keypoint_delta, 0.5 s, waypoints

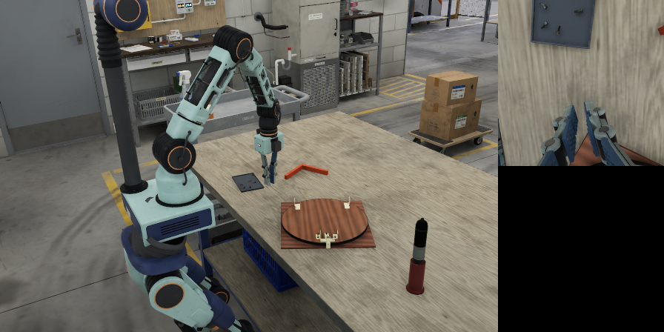R 31 794 1617, -2 100 0, 78 2 62, 14. Base. Camera 1635, -3 41 91, 100 6 0

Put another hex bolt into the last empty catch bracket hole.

R440514598526501488482499513 B500500500
